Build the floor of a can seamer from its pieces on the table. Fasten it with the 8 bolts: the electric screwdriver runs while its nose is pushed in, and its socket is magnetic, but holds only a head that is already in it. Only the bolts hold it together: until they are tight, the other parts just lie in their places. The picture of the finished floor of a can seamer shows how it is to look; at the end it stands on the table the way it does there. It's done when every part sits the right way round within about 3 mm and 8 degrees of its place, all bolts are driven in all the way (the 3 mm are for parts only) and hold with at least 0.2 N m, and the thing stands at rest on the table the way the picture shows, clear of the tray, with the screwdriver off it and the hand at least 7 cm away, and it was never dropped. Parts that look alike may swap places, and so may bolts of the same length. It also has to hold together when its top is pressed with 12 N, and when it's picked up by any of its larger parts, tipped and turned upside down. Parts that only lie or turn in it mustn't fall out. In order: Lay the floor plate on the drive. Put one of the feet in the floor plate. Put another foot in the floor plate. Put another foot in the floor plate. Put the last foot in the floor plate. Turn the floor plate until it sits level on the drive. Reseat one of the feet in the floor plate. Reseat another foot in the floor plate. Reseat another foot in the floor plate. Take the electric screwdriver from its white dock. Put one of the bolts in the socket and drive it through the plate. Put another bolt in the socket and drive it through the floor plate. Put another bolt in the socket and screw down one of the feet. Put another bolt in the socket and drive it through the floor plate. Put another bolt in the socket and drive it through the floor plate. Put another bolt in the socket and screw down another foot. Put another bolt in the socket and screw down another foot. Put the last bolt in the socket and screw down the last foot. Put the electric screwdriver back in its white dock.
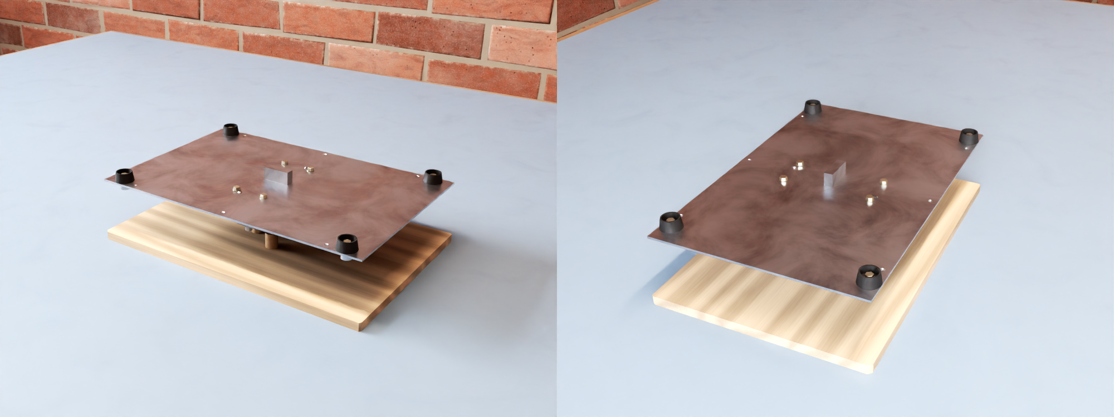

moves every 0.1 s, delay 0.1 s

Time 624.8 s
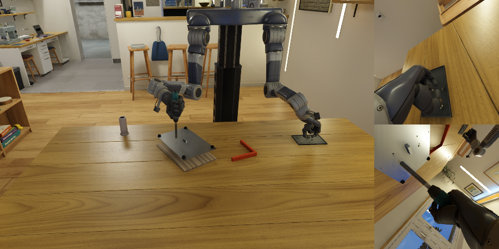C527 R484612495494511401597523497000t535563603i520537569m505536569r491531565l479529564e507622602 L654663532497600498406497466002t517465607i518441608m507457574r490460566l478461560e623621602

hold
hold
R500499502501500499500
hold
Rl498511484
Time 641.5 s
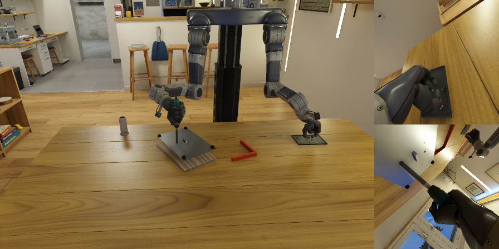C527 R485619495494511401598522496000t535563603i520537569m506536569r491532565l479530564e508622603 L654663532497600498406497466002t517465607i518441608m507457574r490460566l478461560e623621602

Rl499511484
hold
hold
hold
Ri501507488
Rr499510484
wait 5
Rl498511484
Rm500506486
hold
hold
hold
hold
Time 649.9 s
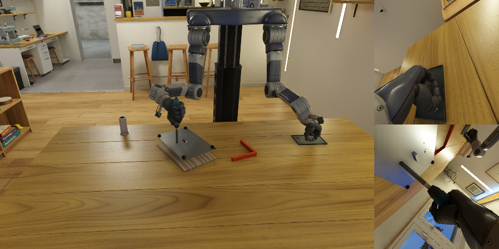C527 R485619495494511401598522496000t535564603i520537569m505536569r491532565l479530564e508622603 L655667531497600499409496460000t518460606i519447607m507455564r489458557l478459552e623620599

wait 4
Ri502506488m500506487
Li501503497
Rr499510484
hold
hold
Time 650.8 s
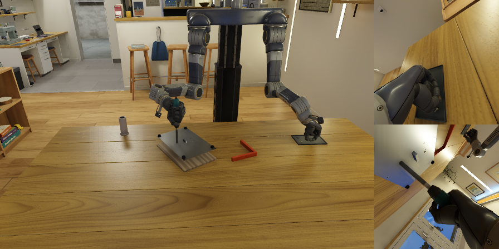C527 R485619495494511401598522496000t535563603i520537569m506536569r491532565l479530564e508622603 L655667531497600499409496460000t518460606i519447607m507455564r489458557l478459552e623620599

Ri501507488 Lt500498500
Rl498511484
hold
Rm499506487
Ri500507488
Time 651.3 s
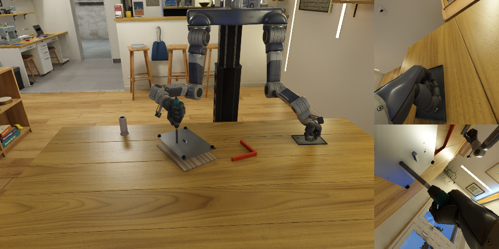C527 R485619495494511401598522496000t535564603i520537569m506536569r491532565l479530563e508622603 L655667531497600499409496460000t518460606i519447607m507455564r489458557l478459552e623620599

Rr499510485l499511484
hold
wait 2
L494500500500502500500
Rm500506487 L483500500500506499500
L471499500500510499500
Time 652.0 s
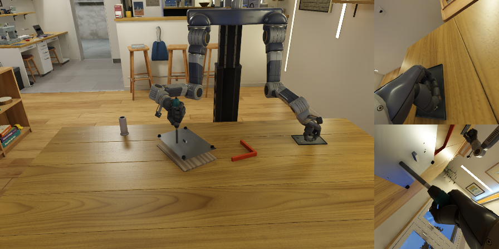C527 R485619495494511401598522496000t535564603i520537569m505536569r491532565l479530563e508622603 L652667530497600499407497463000t518460606i519447607m507455564r489458557l478459552e622620600

L461499499500514498500
L456499499500516498500
Ri501506488 L454499499501517499500i501504497
Rm501507487 L459501498501515499500
L470505499500511499500
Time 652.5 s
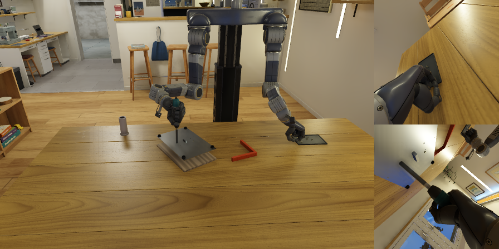C527 R485619495494511401598522496000t535564603i520537569m505536569r491532565l479530563e508622603 L629667529500600500400500491000t518460606i520447607m507455564r489458557l478459552e619622604

L483508500500507500500
L493508501
L498507501t500499500i500502499
Lt500499500i500501500
Lt500501500i500499500
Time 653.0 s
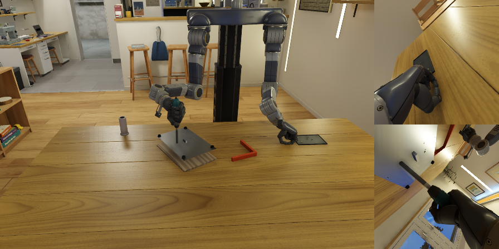C527 R485619495494511401598522496000t535564603i520537569m506536569r491532565l479530563e508622603 L624671529500600500400500497000t518460606i520447607m507455564r489458557l478459552e618622604

Lt500503500i500497500
Lt500505501i500495500
Rm500507487 Lt500505500i499494500m500500502r500501502l500501501
Lt500504501i499494501m500501505r500501504
Lt500504500m500500506l501503503
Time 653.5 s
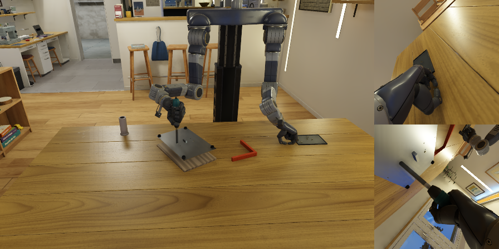C527 R485619495494511401598521496000t535564603i520537569m506536569r491532565l479530563e508622603 L625671529500600500400500497002t518465606i519441607m507456566r490459559l478459553e618622604

Lt500502500i499498501m499500506l501501506
Lm499500505r500500502
Ri501507488 L501495500t500498500i499501500m500501504r500501505l500500504
L500486500t500496499i500503499m500500501r500500502l501500500
L500482500499507500500t501495498i501504498m500500497r500499498l501500497
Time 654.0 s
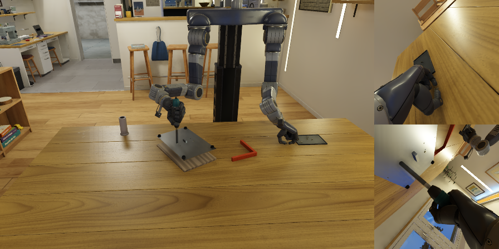C527 R485619495494511401598522496000t535564603i520537569m506536569r491532565l479530563e508622603 L625668529500600500400500497002t518465606i518440608m506457573r490460565l479461559e618622604

Rm499507488 L501487500497521500500m500500497r500500497l501500497
L502493501496531501500t500498499m500500497r500500497l500500497
L501497500495535502500t499503502i499498502m500500502r500500502l500500502
Rr499510484 L501499499495536502500i499498502r500499503l500500502
L502500499495537503500l500501502
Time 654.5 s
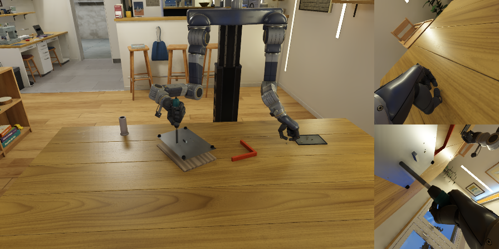C527 R485619495494511401598522496000t535564603i520537569m505536569r491532565l479530563e508622603 L625664528496600494413499549000t517464606i518441608m506457572r490459563l479461557e622625621

Rm500506487 L502501499495537504500m500500502r500500502l500500502
L502500499496536504500m500500502
L502500499497536504500
L502500498497536505500r500501501
L503500498497536505500
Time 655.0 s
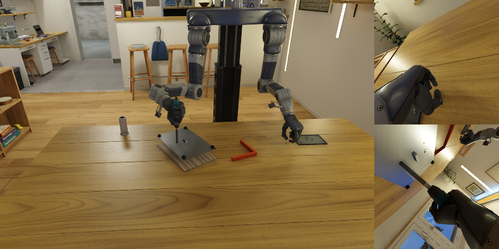C527 R485619495494511401598522496000t535564603i520537569m505536569r491532565l479530563e508622603 L625665527484599495464499593002t517465607i518441608m506457574r490459565l479461559e621624632

Rm501506487 L503500497498536505500
L502500497499537505500
L501499497499537505500
L500499497500537506500
L500499496501537505500
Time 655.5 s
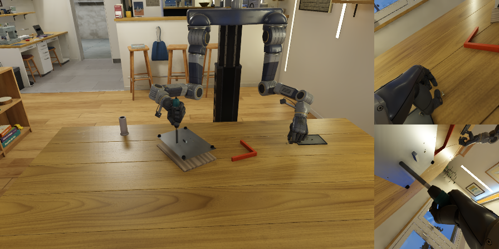C527 R485619495494511401598522496000t535564603i520537569m506536569r491532565l479530563e508622603 L626665526476597508531500595002t517465607i518441608m506457574r490460566l479461559e623624617

L500499496502537505500
L500499497503537504500e525486453
L500499497503537503500
L500499497504536503500
Rm500507487 L498499497504536503500
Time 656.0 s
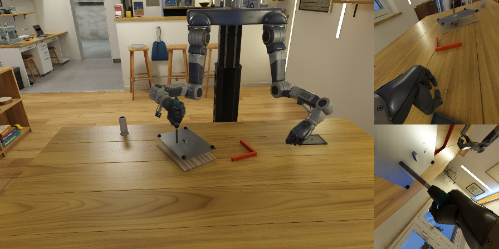C527 R485619495494511401598522496000t535564603i520537569m506536569r491532565l479530563e508622603 L626665524482594529585500553002t517465607i518441608m506457574r490460566l479461559e635616592

L498500497504536502500
L498501498504531501500
Rl500512484 L499501499503523501500
L499502501502515501500
hold
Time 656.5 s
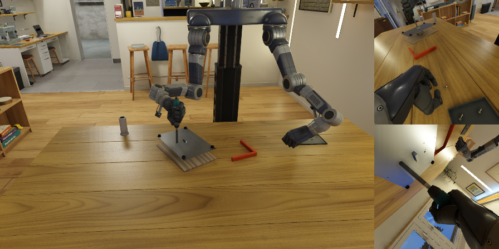C527 R485619495494512401598522496000t535564603i520537569m506536569r491532565l479530564e508622603 L626666523497591541600501505002t517465607i518441608m506457574r490460566l479461559e639599571

Rl499511484
L500499502
hold
hold
Rm499507487
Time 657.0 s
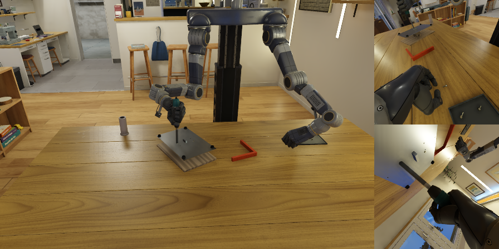C527 R485619495494511401598522496000t535564603i520537569m506536569r491532565l479530564e508622603 L626666523498591541600501504002t517465607i518441608m506457574r490460566l479461559e639598570

hold
Rl498511485
hold
hold
hold
Rm500506487
hold
Rl499511484
Rm501507487
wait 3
Ri502506487
Rr500510485
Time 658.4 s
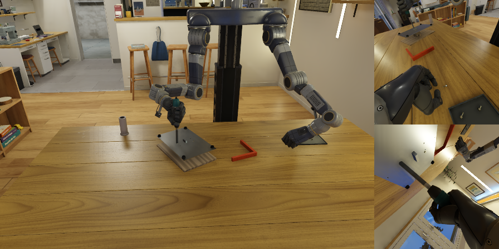C527 R485619495494511401598522496000t535564603i520537569m506536569r491532565l478530564e508622603 L626666523497591541600501504002t517465607i518441608m506457574r490460566l479461559e639598570

hold
hold
hold
Ri501507488m500507488
hold
hold
hold
hold
Ri500507488m499506487r499510484
hold
Rl499511483
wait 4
Rm500507488
hold
hold
hold
Ri501506488m501506487
Rr499510485
hold
L498501505
L497504511499499500500
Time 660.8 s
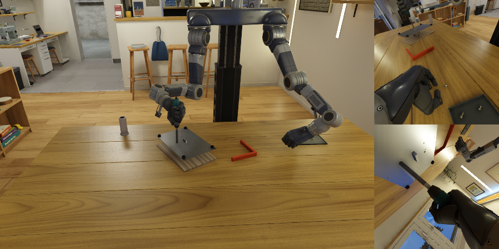C527 R485619495494511401598522496000t535564603i520537569m506536569r491532565l479530563e508622603 L626666524498591541600501504002t517465607i518441608m506457574r490460566l479461559e638599571

L496507514
L496509513500499500500
L497509509500499500500
Rm500507488 L499508504
L500506501
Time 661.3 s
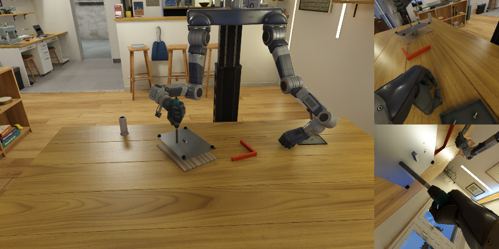C527 R485619495494511401598522496000t535564603i520537569m506536569r491532565l479530563e508622603 L625670529497591540600501506001t518465606i518441608m506457574r490460566l479461559e637605577

hold
Rl499511484
hold
Lt499496500i500505500
hold
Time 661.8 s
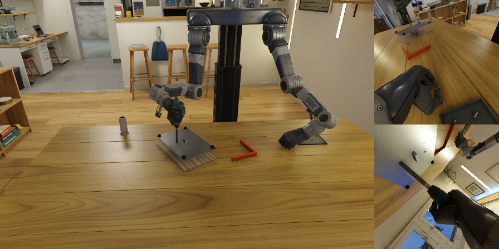C527 R485619495494511401598521496000t535564603i520537569m506536569r491532565l479530563e508622603 L625671529497592540600501506001t518465606i518442608m506457574r490460566l479461559e637605577

hold
Ri501507488 Li500504500
Li500504501
L500502502t499503501i500501501
L500500502t499500499i500502499m500500499r500500499
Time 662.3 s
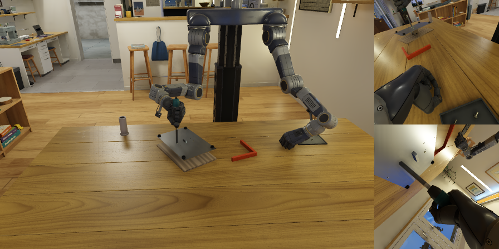C527 R485619495494511401598521496000t535564603i520537569m506536569r491532565l479530563e508622603 L624671528497592540600501506000t518462606i519448608m506457574r490460566l479461559e637605577

L500498503t500497498i501504498m500500497r500500497l500500497
Rm499507488 L500495503t500496499l501500497
L500491502m500500497r500500497
L500492501m500500497r500500497l501499498
Lm500500497l500500498
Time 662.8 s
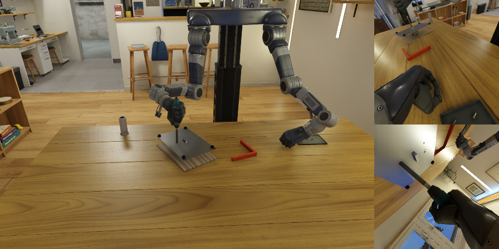C527 R485619495494512401598522496000t535564603i520537569m505536569r491532565l479530563e508622603 L625668529497592540600501506000t518461606i520448608m506457570r490460562l479461556e637606578

Lm500500497r500500497l500500498
Lm500500497r500499497l500500498
Rm500506487 Lt500497498m500500497l500499498
Lr500499498
Lm500499498r500499498l500499499
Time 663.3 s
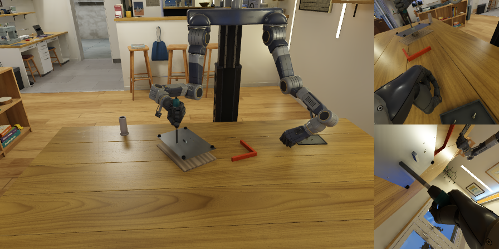C527 R485619495494512401598522496000t535564603i520537569m505536569r491532565l479530563e508622603 L625668529497591540600501506000t518461606i520448608m506457565r490459558l479460553e637606578

Rm501507487 Ll500499499
Lr500499499
Lr500499499
L500498501500497500500
L501496501500490500500
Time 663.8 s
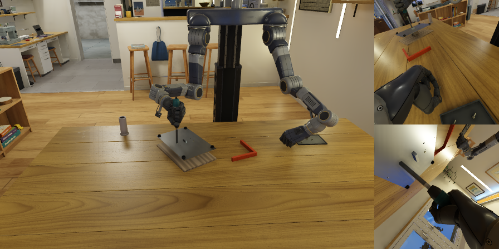C527 R485619495494511401598521496000t535564603i520537569m506536569r491532565l479530563e508622603 L625668529496591540600501507000t518461606i520448608m506456564r490458557l478459552e637606578

R499497502 L502496502500482500500
R499490502 L503497502500474500500
R502480503499498501500e500498492 L504499503500469500500
R508470506497494503500 L504500503500468500500
R519472510496489504500m500507488 L504502503500472500500
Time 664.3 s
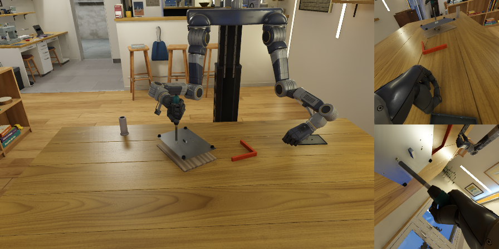C527 R487612496498509400597523500000t535564603i520537569m506536569r491532565l479530563e508622602 L625667529478591534585501553000t518461606i520448608m506456564r490458557l478459552e634617593

R530483515493485505500 L502506502500481500500
R539494518491482505500 L501509501500489500500
R543500520491482505500l498511484 L500509500
R542501521491483506500 L500506501
R542503522492484506500m499507488 L500503501
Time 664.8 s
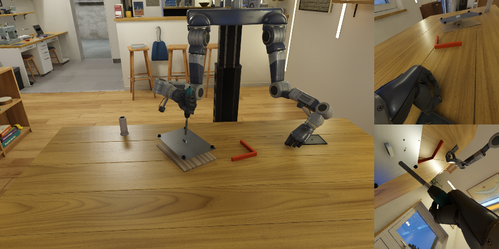C527 R508608506527494404591535524000t535564603i520537569m506536569r491532565l478530563e511623607 L626671529471591529573501569000t518461606i520448607m506456564r490458557l478459552e632620599

R542504522493484505500
R541505521493484504500l499511484
R541507521493484505500
R541507522493484505500
R540508523493484504500
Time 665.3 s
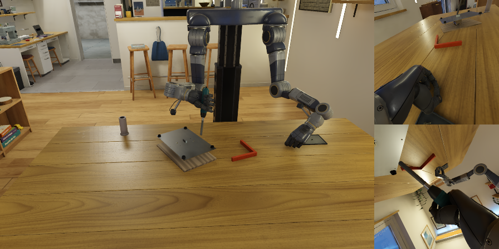C527 R531611518555485418577547543000t535564603i520537569m505536569r491532565l479530563e514625614 L626671529472591529573501569000t518461605i520448607m506456564r490458557l478459552e632620599

R540510522492484504500
R541511522492484504500
R541511521492484504500m500507488
R540512521491483504500
R539513522490483504500
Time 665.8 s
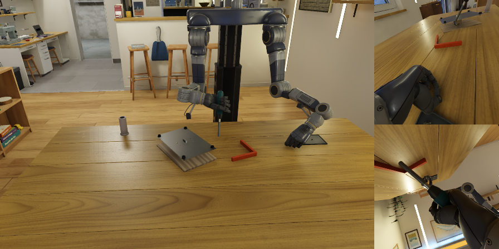C527 R554617530578478441558560554000t535564603i520537569m505536569r491532565l479530563e516625619 L626671529472591529573501569000t518461605i520448607m506456564r490458557l478459552e632620599

R538514522490483504500
R538516522489482504500
R538516522488482504500
R537517523488481504500m501507488
R536517523487481504500
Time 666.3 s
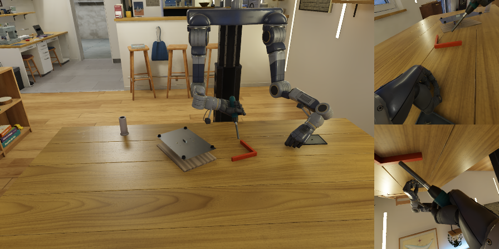C527 R576626543593474476535576555000t535564603i520537569m505536569r491532565l479530563e515625618 L626671529472591529573501569000t518461605i520448607m506456564r490458557l478459552e632620599

R536517522485480504500
R536518522484479504500
R535520521483479504500
R534522521481479504500
R532523523480478505500m500506488
